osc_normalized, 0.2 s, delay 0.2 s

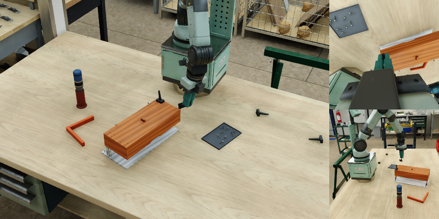R 363 138 187, 5 -17 -98, 94 -33 10, 7. Camera 1664 733 1239, -70 -38 -61, -47 88 0

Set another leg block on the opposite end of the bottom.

[0.138, -0.047, 0.031, 0.112, -0.104, -0.169, 1.00]
